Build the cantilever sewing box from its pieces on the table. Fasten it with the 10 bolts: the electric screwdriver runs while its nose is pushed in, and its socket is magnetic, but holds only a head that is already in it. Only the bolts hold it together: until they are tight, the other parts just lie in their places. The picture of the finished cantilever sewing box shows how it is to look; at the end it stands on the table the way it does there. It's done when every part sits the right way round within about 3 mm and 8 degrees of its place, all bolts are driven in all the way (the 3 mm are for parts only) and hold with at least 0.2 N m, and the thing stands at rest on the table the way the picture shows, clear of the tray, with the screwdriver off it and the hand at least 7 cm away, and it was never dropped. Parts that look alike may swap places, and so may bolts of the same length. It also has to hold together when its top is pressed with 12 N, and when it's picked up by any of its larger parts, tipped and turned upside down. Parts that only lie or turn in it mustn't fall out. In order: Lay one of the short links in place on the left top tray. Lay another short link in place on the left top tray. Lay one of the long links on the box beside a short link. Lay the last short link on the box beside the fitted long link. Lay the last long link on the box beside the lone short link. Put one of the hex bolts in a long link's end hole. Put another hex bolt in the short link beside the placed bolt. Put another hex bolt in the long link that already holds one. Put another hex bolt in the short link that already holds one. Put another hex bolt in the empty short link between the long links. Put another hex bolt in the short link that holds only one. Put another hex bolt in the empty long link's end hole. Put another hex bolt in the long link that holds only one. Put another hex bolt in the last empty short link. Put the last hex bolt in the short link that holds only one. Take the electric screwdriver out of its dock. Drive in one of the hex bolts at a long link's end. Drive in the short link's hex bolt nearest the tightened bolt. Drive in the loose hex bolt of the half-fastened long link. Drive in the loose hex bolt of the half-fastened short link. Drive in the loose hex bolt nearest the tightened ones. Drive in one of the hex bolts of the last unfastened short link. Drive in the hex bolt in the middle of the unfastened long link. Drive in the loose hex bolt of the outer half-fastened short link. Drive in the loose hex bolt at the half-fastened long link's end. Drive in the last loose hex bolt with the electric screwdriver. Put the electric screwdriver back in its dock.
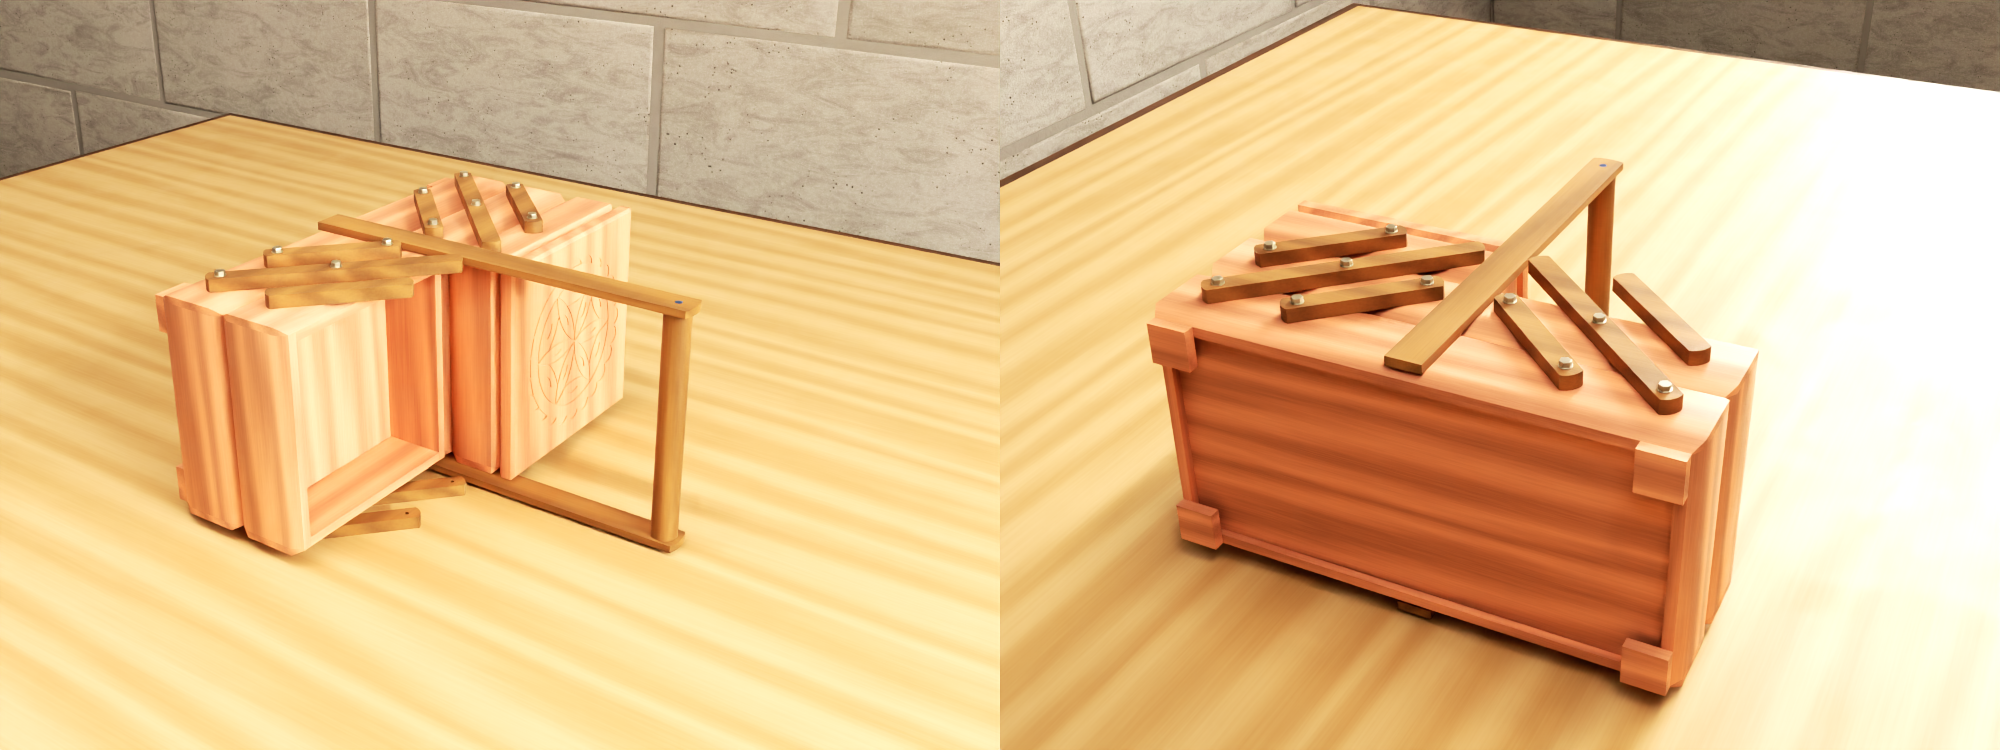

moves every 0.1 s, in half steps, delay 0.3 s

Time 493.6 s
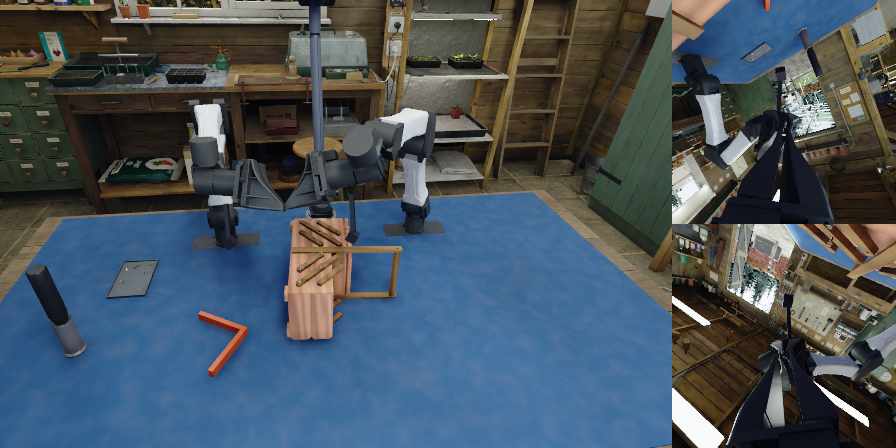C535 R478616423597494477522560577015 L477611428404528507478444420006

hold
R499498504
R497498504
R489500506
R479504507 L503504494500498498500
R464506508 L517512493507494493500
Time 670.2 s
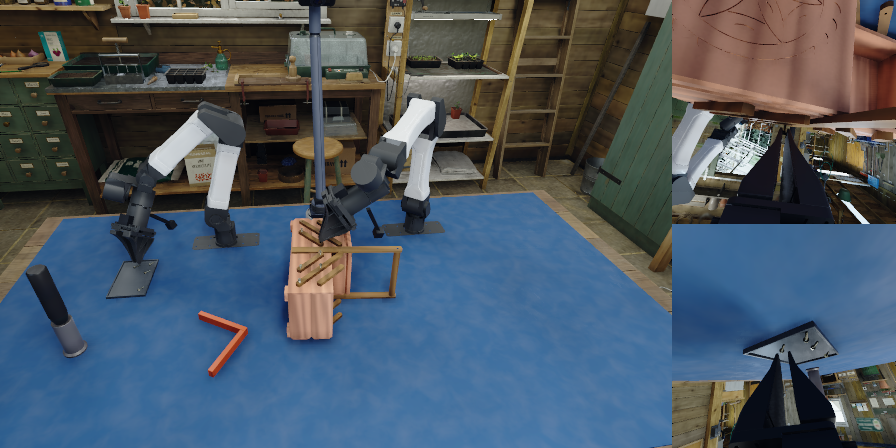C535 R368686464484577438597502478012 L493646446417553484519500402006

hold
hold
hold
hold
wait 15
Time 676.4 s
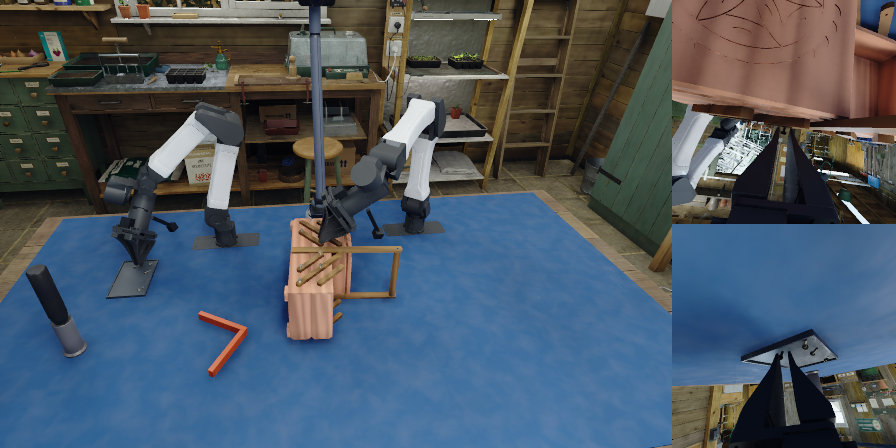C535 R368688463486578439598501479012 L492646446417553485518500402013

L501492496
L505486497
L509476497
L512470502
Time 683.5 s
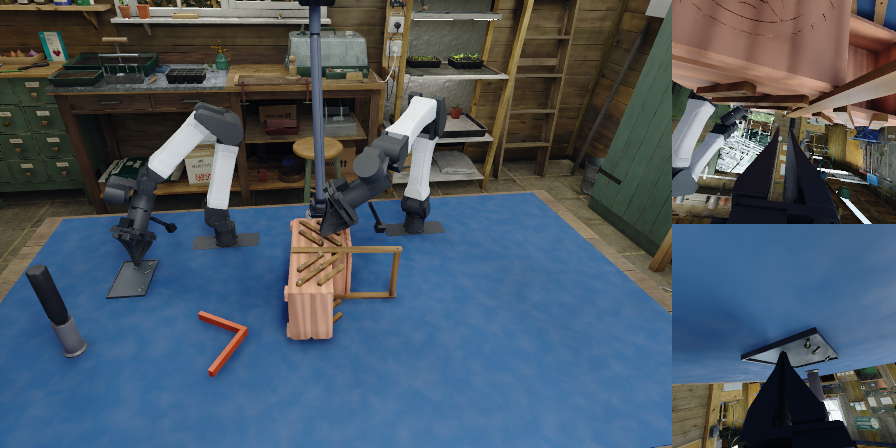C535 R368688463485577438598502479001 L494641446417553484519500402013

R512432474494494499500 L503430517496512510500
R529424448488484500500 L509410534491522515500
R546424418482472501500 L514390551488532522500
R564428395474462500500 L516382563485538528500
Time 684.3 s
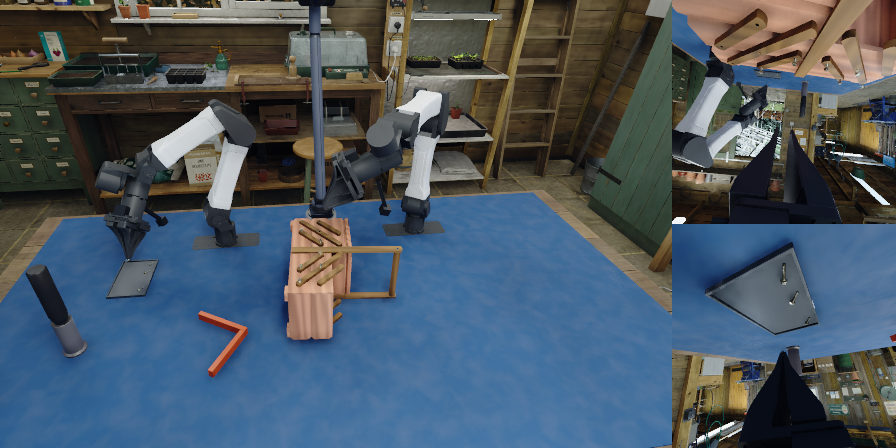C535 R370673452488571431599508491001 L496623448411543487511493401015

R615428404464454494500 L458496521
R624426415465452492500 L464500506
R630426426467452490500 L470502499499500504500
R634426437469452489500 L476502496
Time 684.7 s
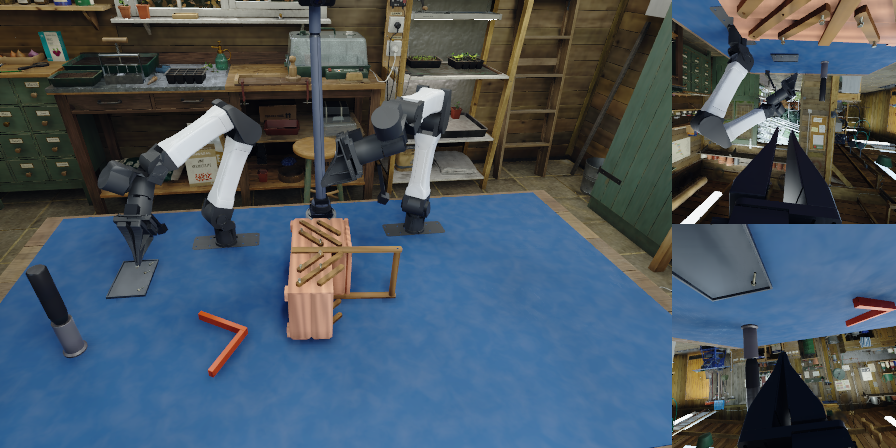C535 R387664434510560420598508518001 L493613457406534499497487401015

R641428446470450487500 L481500495
R643428459472450487500 L485500495
R644428473472450485500
R646426488474450484500
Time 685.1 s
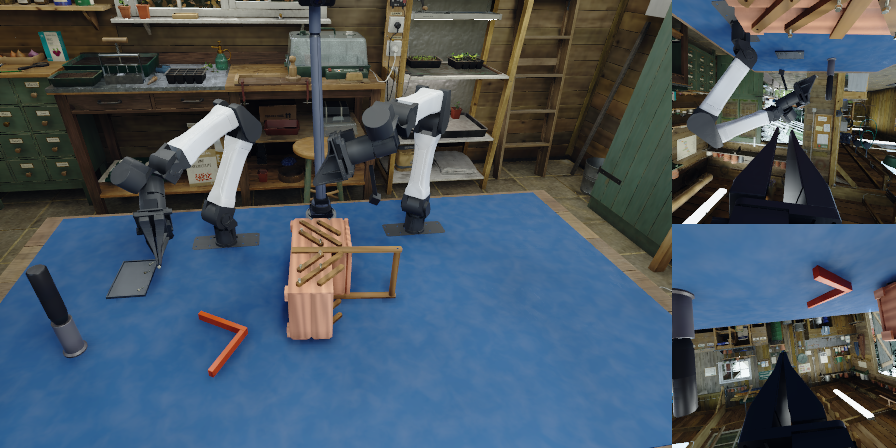C535 R404656425529549418592509538001 L489613458405532501495488401015

R648424500475448482500
R650426515477448482500
R649426529479446480500
R645426542479446480500
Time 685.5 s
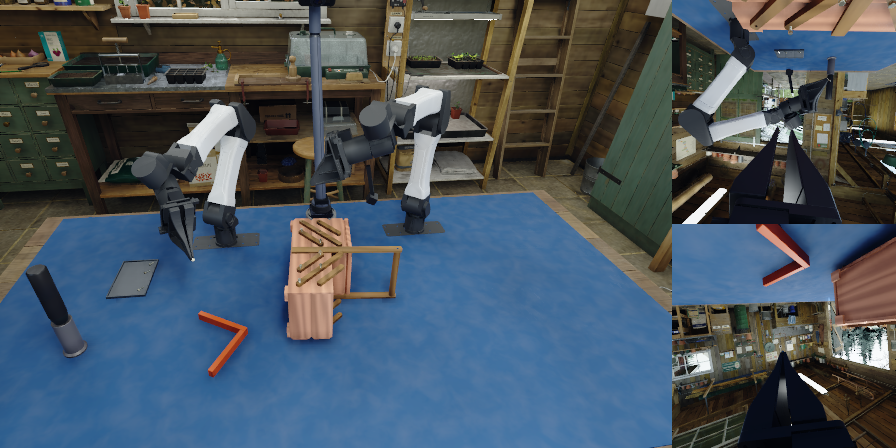C535 R428646420555536425578511562001 L488613458405532501495487401015

R641428554481446481500
R635428565483446481500
R630430574485444479500
R620432585487444480500
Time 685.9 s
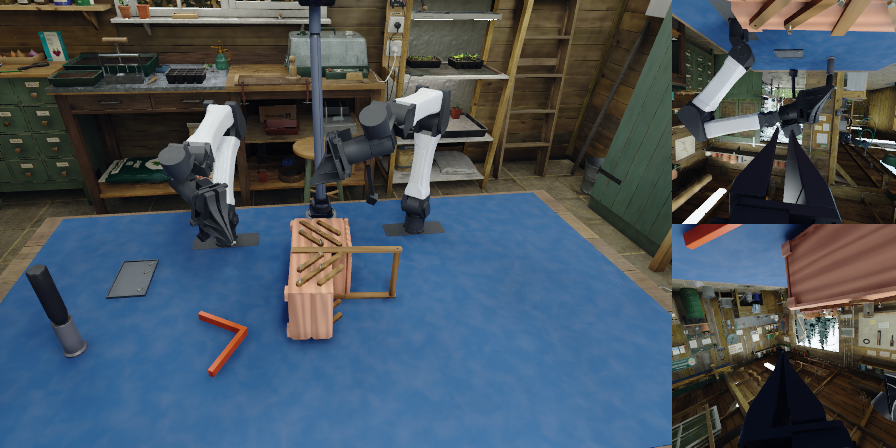C535 R450637424577524440559512580001 L487613458405532500495487401015

R612432596487444480500
R599436600489446482500
R582440595488452484500
R563450583492460487500
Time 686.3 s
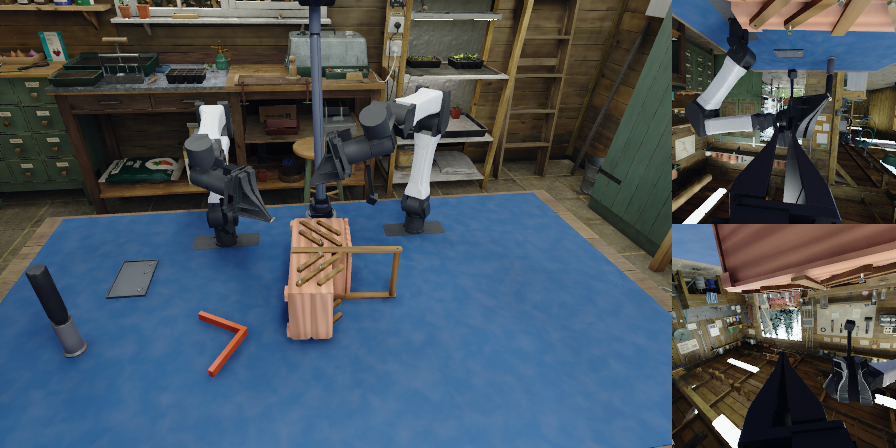C535 R467630434590515460538514592001 L487613458405532500495487401015

R547458569494468489500
R532468550495476491500
R519480530497484493500
R510488516497490495500
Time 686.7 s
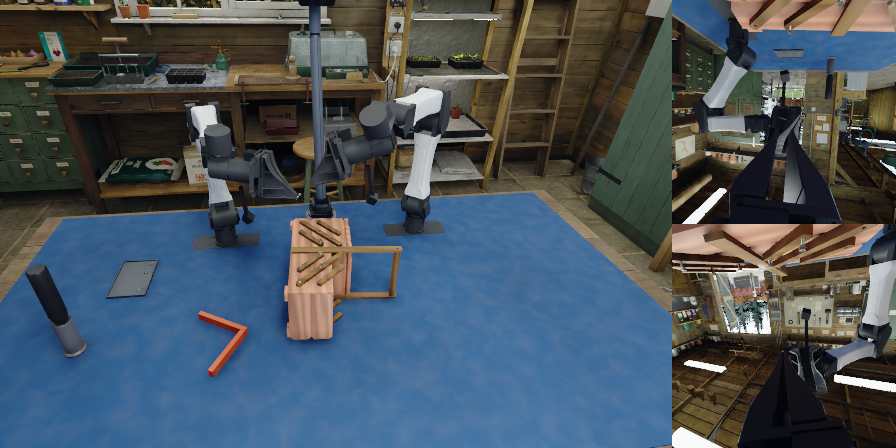C535 R482622450599506486512516598001 L487613458405532500495487401015

hold
hold
hold
hold
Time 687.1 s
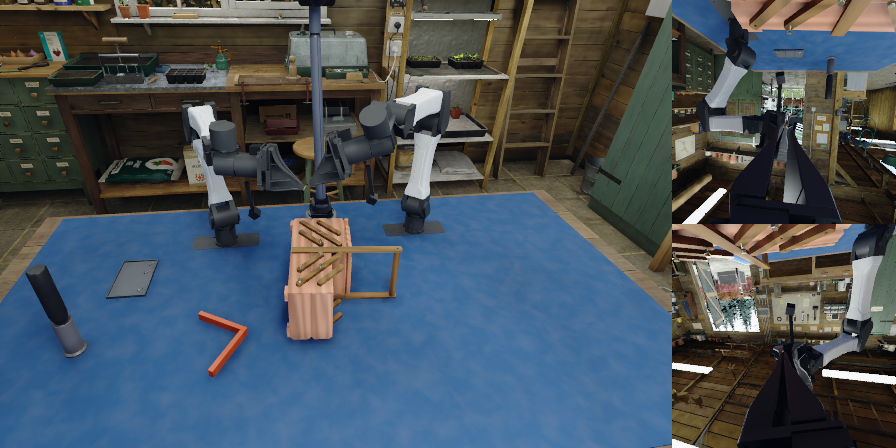C535 R485619454600504494506517598001 L487613458405532500495487401015

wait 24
L497500493500498498500
L495502495496500487500
L490504496494500477500
L494510499494500475500
hold
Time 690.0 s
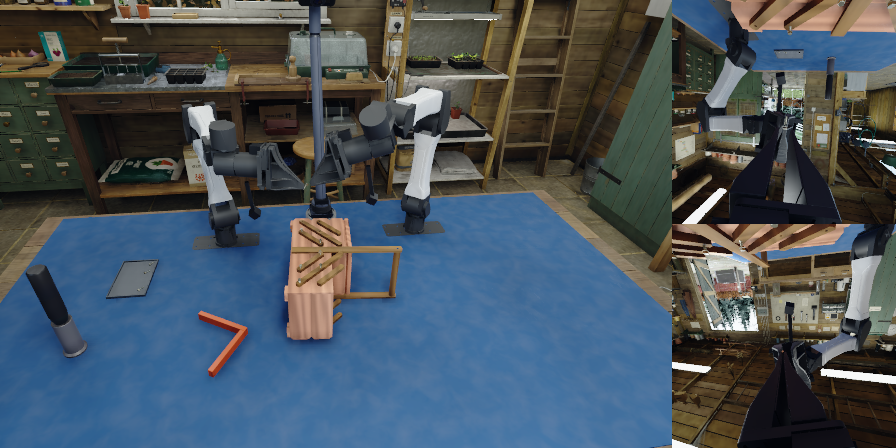C535 R485619454600503495505518598001 L487613458405532500495487401015

hold
hold
hold
hold
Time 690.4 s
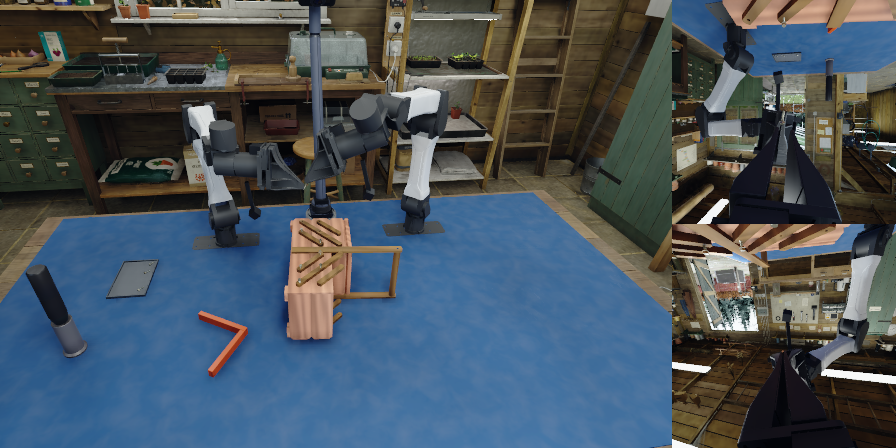C535 R485619454600503495505518598001 L485612457407538500493484402015

hold
hold
hold
L502504500500500498500
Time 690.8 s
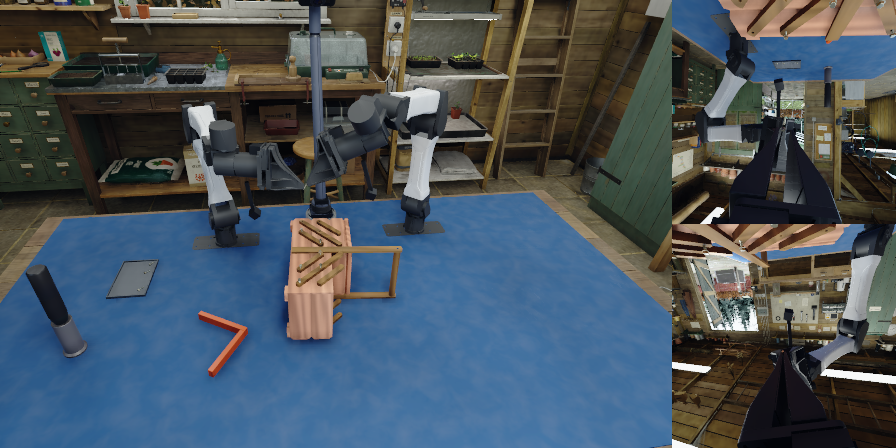C535 R485619454600503495505518598001 L486613458409541500494485401015

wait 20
L500504498
L496504497
L492504497
L490506498
L490506498
L492506499
L492504497
hold
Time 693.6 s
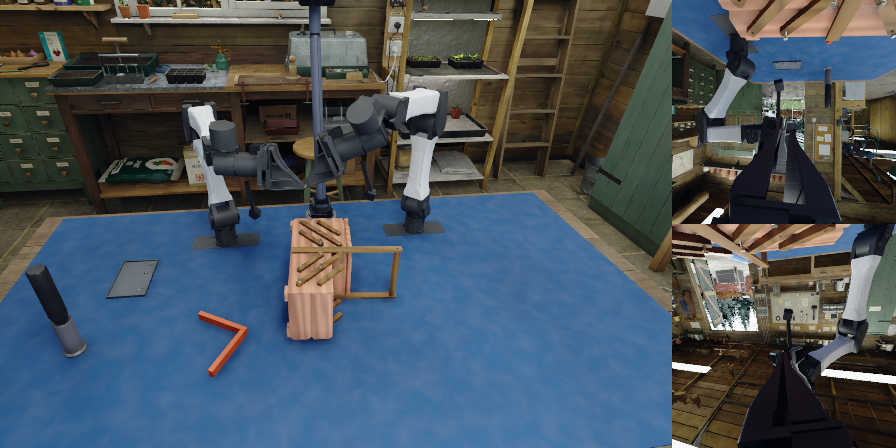C535 R485619454600503495505518598001 L485614458409542500493485401015

hold
hold
L499500494500498500485
hold
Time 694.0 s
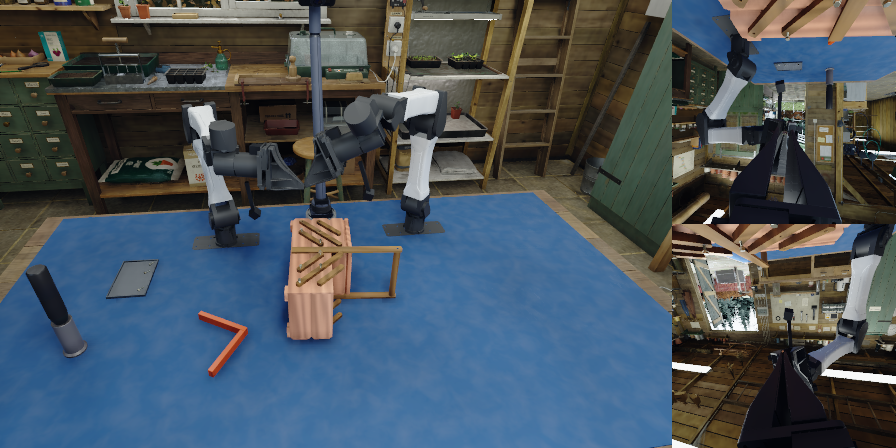C535 R485619454600503495505518598001 L484614458409542501492486401015

hold
hold
hold
hold
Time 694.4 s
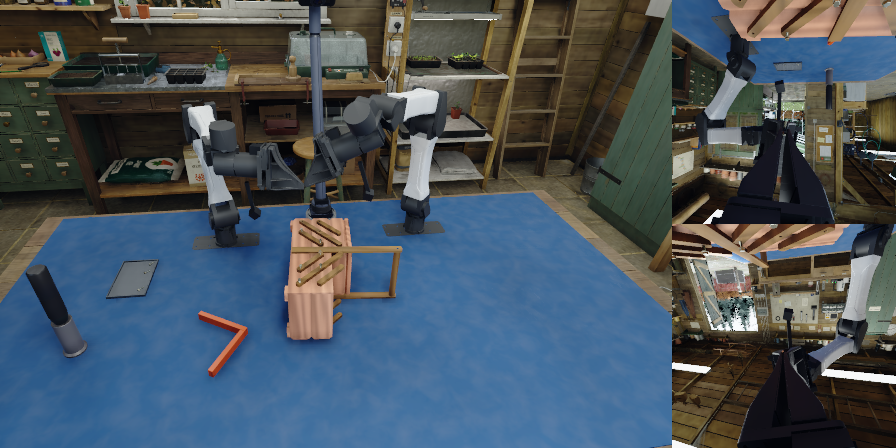C535 R485619454600503495505518598001 L484614458409542500493485401006

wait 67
R500496502500498498514
R500496502500498498508
hold
hold
hold
R499496504
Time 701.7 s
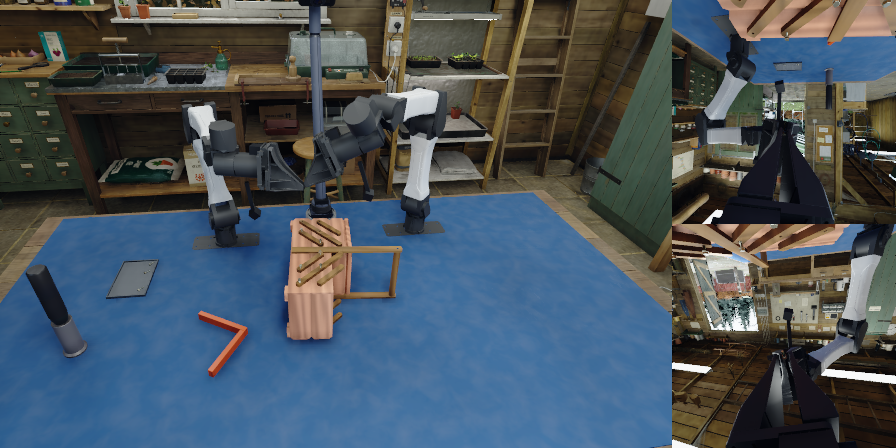C535 R485619454600503494505518598014 L484614458409542500493486401006

R495496503
R485498504
R475500504 L503502496500500498500
R463504506 L513506496501500492500
R455510501504500501500 L516516503501506482500
R458520483512510502500 L505534521501514468500
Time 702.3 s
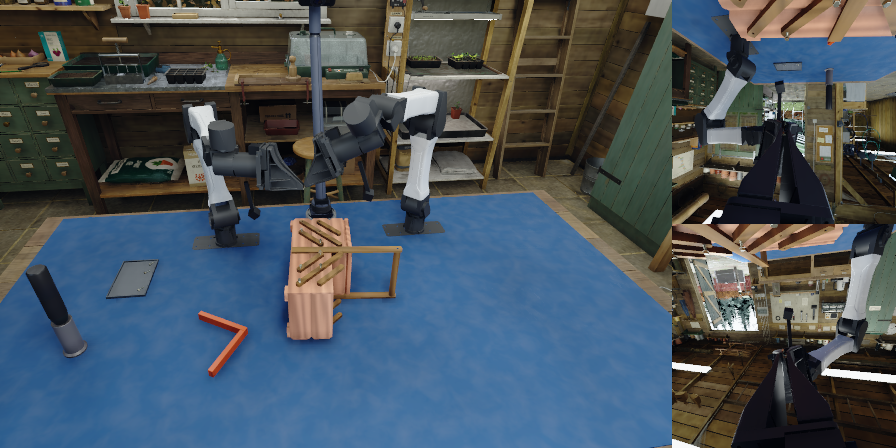C535 R484619454600503494505518598009 L484614458409542500493486401006

R462532461522524504500 L490558537502522452500
R460544439530538505500 L475584551502530438500
R449552419536554506500 L478604557502532427500
R433560404541568509500 L497622554505530424500
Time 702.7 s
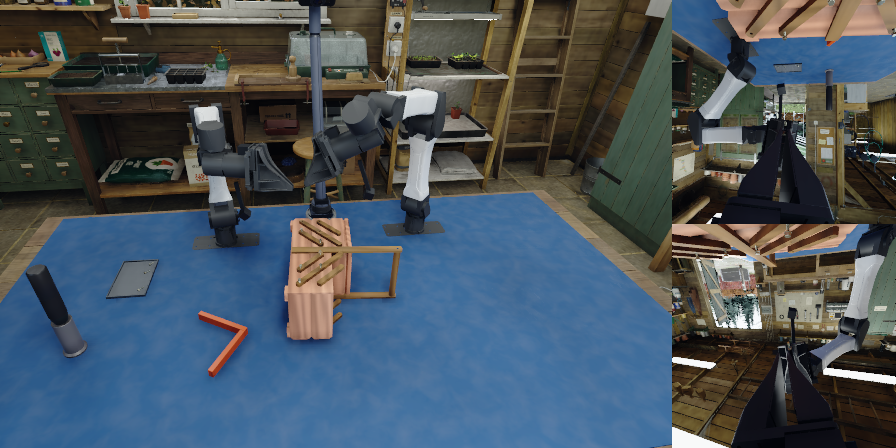C535 R478619452600502491509518598009 L484614457411545502490485402006

R415568399545576509500 L520622548506524428500
R399576398547582510500 L535606536505516444500
R386584404549584510500 L537580522502508462500
R378590417547584510500 L528554513500504478500
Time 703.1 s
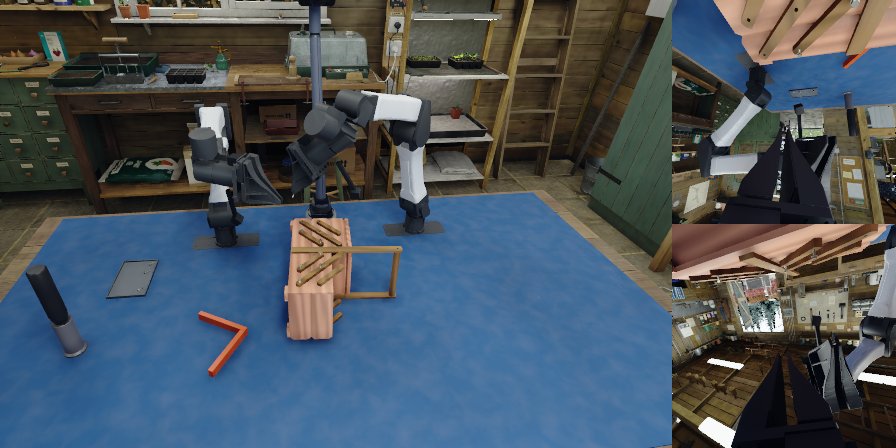C535 R472625442596507471528506596009 L476625464426566514472489405006

R372594430547584510500 L517536505
R365596447547584510500 L506518501
R358594462547584510500 L498512500
R354592478545584509500 L494508499
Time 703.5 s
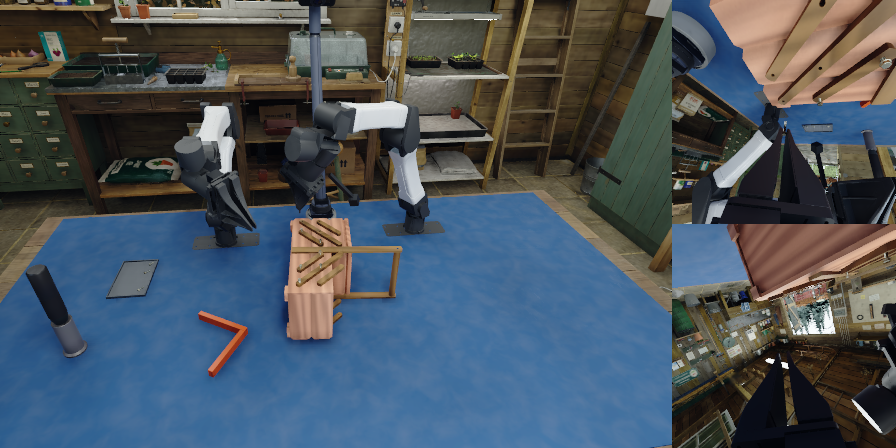C535 R457634428578519440562491578009 L479639469445581522464501407006

R351590492545584509500 L492506497
R351590504545584509500
R351588516545584509500 L495500495
R351588530545584511500
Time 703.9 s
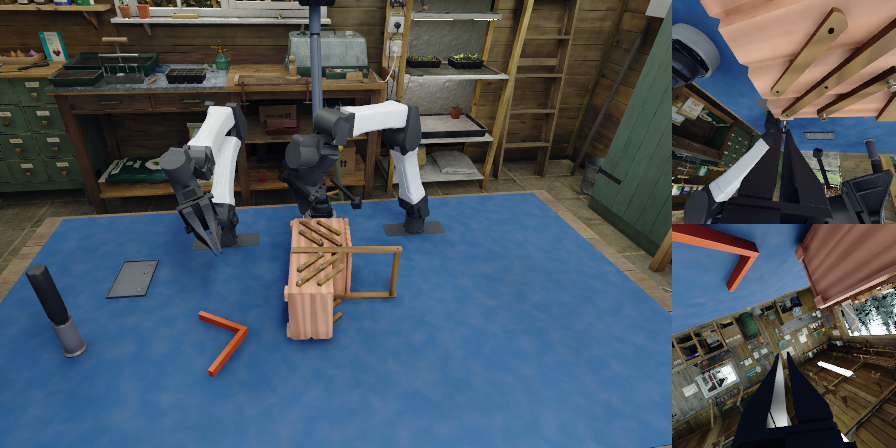C535 R440645421553534422585482550009 L481642470447582522464502407006

R353586545545584511500
R358582560545582511500
R362578574544582513500
R368576590544580513500
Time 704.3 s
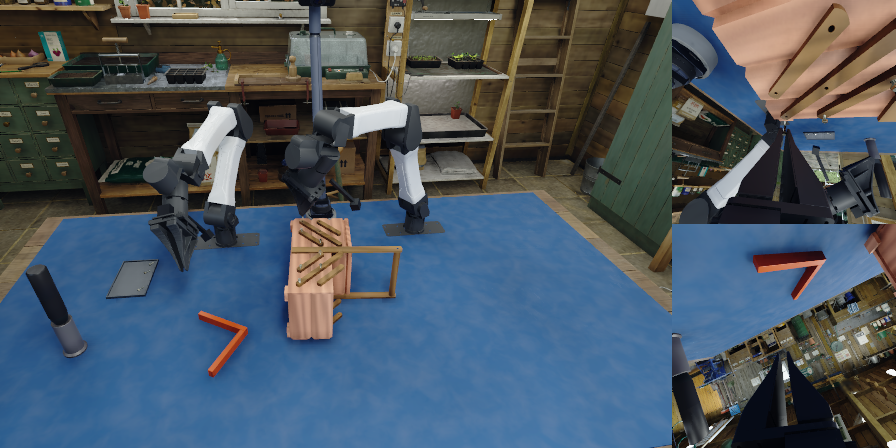C535 R420656420520551416597480510009 L480643470447582522464501407006

R374572597542578515500 L499496496498500500500
R389564595538572514500
R405558582530562513500
R427558561522546512500
